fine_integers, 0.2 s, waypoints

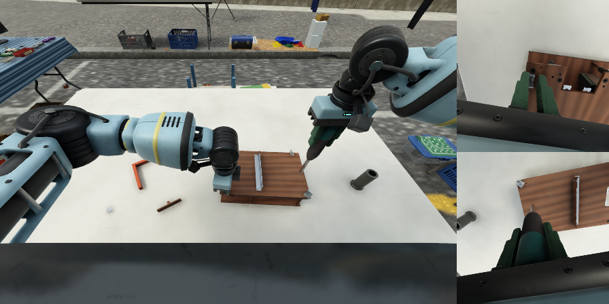R 446 -243 290, -1 -1 -100, 0 100 -1, 32. L 403 11 109, -1 0 -100, 99 -14 -1, 13. Base. Camera 156 0 609, 62 0 -78, 0 -100 0
44571,-24328,28951,-14,-31348,114,3239,40296,1096,10901,-23683,-20521,49,1273,0,0,0

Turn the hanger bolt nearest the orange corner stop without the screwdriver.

44546,-24296,29070,-10,-31366,79,0,40296,1096,10501,-23680,-20525,51,1273,-1,-3,0
